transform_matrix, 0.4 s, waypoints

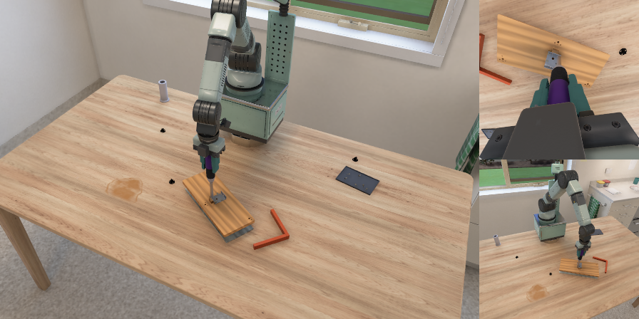R 470 69 210, 0 0 -100, -3 -100 0, 31. Camera 1369 608 1160, -68 -32 -66, -44 90 1
matrix: 1.000 -0.029 -0.004 0.470 -0.029 -1.000 0.005 0.069 -0.004 -0.004 -1.000 0.210; gripper: 0.031

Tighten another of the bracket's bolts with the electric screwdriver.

matrix: 1.000 -0.030 0.001 0.469 -0.030 -1.000 0.001 0.068 0.001 -0.001 -1.000 0.205; gripper: 0.000
